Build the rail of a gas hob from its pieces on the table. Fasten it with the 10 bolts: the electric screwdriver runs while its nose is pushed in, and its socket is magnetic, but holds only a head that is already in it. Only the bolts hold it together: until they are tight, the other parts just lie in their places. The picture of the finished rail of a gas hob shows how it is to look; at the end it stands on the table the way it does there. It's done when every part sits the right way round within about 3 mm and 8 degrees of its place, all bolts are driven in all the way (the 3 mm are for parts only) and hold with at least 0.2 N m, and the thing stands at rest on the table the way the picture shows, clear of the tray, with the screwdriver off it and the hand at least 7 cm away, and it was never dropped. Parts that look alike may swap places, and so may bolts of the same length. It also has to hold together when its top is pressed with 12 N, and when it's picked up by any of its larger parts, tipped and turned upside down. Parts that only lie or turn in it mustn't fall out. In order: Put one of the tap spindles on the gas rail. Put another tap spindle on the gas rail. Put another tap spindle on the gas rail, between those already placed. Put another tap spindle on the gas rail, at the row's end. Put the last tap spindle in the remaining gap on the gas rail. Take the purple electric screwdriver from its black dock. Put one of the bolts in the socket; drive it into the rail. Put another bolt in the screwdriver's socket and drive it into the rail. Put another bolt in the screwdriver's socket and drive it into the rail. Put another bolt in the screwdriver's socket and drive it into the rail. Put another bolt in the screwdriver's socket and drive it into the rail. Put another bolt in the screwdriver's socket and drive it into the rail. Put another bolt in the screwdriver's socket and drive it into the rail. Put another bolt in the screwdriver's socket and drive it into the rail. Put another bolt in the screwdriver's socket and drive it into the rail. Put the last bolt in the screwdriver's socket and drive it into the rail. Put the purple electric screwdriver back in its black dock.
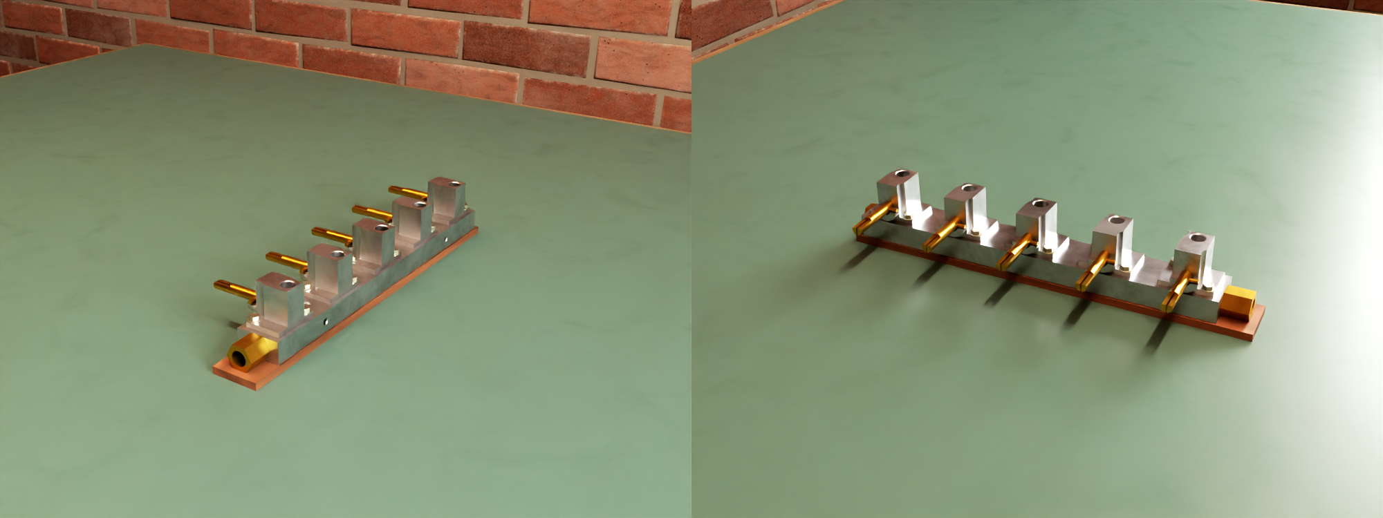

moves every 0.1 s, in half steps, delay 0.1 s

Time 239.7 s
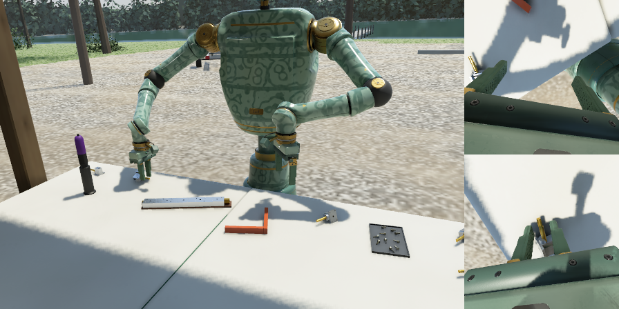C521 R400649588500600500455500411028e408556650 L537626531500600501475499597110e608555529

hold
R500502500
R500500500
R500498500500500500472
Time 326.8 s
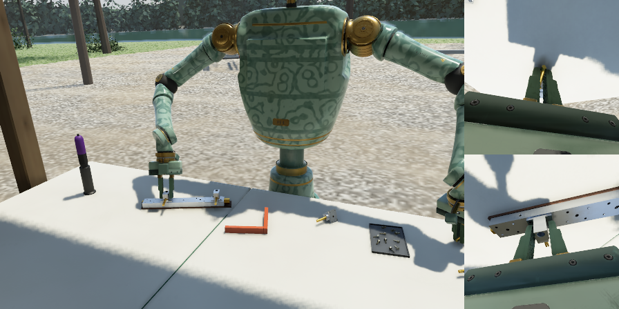C521 R432643532499594466600500497023e427555613 L651649464522597513448500586006e657542502

hold
R501496502
R501488502 L503488501
R501476502 L499472503
R503456503503500495500 L471456508503496508500
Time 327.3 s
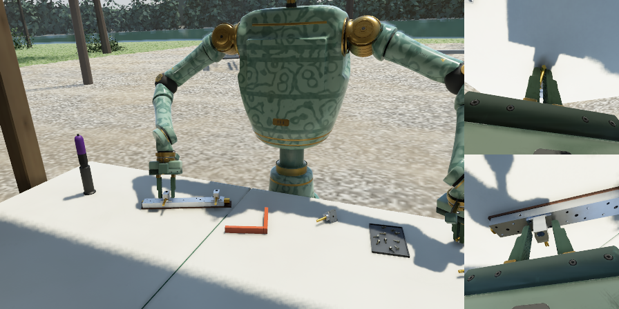C521 R432643532499594466600500497034e427555614 L651649464522597513448500586006e658542502

R511436501504500488500 L437448514508490516500
R525424492506500481500 L413454518509488522500
R542422482510500473504 L402464522509486522500
R554424474513500470500 L396472524509486522500
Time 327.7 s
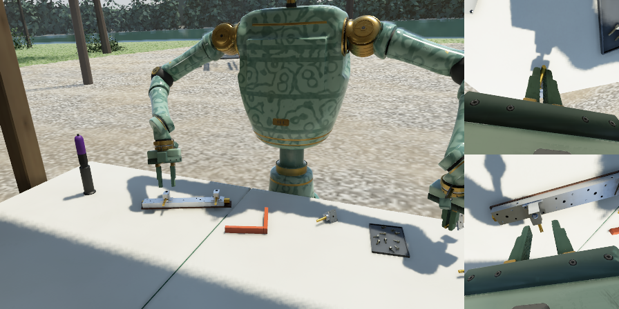C521 R435630531506595468600493497034e423548614 L640639466512598518444492582006e661536503

R563426467513500470500 L394476524510486524500
R568432463513500470500 L394480522512484523500e487504485
R569436460515500470500 L392480523511484522500
R572440457516500472500 L390480524511484522500
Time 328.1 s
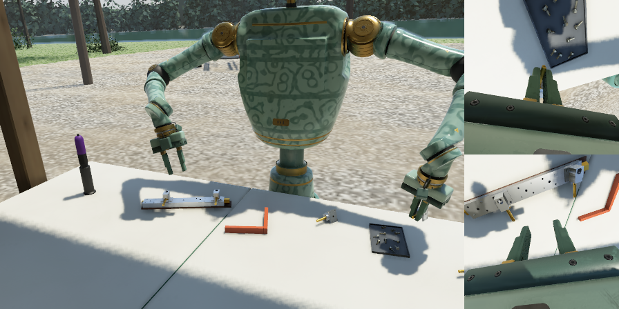C521 R448615525526594477596472495038e421547607 L618633471493597525438477575006e660536501

R574444457516500472500 L392482525511486522500
R581450459516500472500 L392482525511486522500
R584460460516500472500 L392480525511484522500
R577482466513500475500 L394480524513484521500
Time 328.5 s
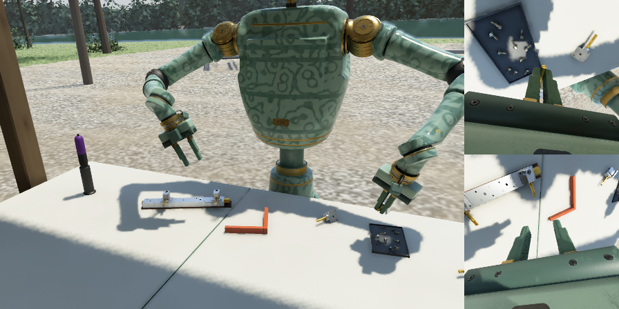C521 R464603516545588488588453490038e422549593 L594629476476592531435461565006e656540498

R565502474512500479500 L392482525513486521500
R546514487508500487500 L394482524513486519500
R526514496504500492500 L396484524513486519500
R513512500 L396484524513486519500
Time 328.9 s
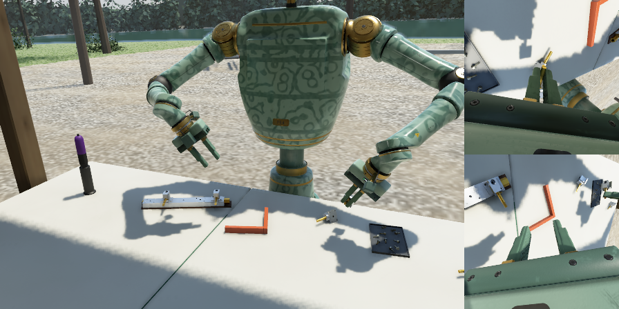C521 R478602510558581496580442485038e427554583 L571626481459584536435446553006e649546495

R506508500 L396484524514486518500
L396484524515486520500
L398484523515486520500
L398482523515486520500
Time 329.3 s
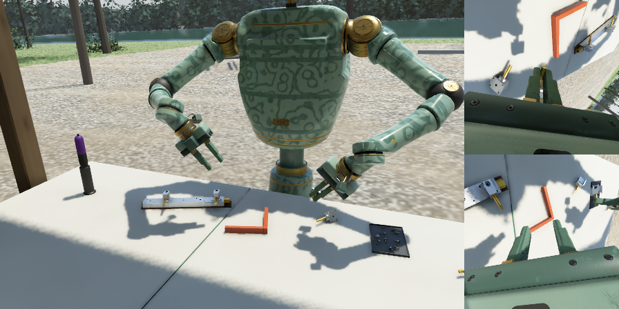C521 R480604510559580496579441485038e428556582 L549622486444573539439432540006e640554493

L397482521514486518500e448532496
L398482523514488518500
L397484521515488520500
L397484521515488520500
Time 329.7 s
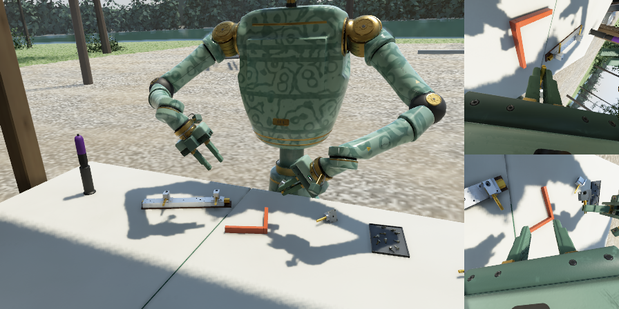C521 R480604510559580496579441485038e428555582 L526619491431559541446420525006e628561493

L398484523515490520500
L397482521515490520500
L399484521515490520500
L411486519514490518500
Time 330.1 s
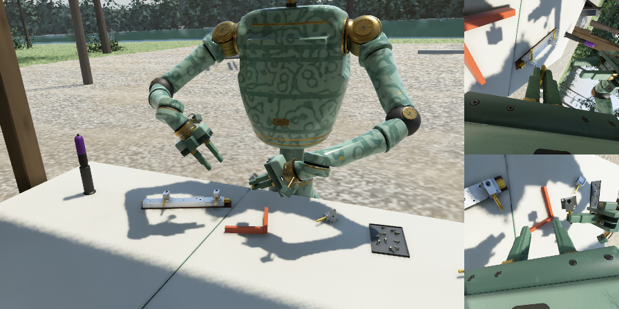C521 R480604510559580496579441485038e428555582 L504615496420543542458410511006e613570496

L423488517511492515500
L443490512508494512500
L456492508507496508500
L472496505504498505500
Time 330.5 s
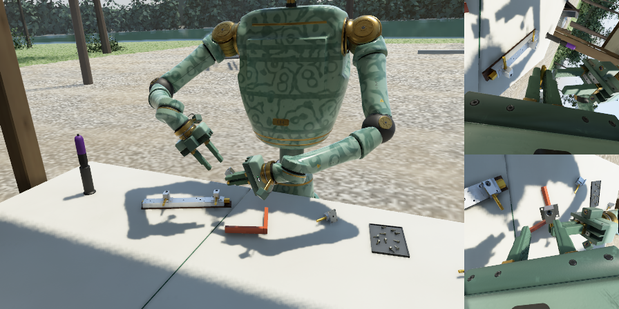C521 R480604510559580496579441485038e428555582 L487612499413529541468405501006e600576502

L484496503501498504500
hold
hold
L500500500
